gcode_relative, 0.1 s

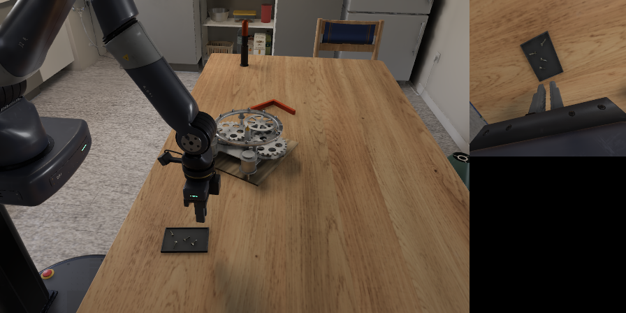R 505 -36 857, -1 0 -100, 1 100 0, 11. Base. Camera 643 -616 1439, -8 81 -57, 99 11 1

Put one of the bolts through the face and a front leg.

G91 G1 X-2.0 Y-0.1 Z-0.6 A0.4 B1.1 C-1.5 S11.4
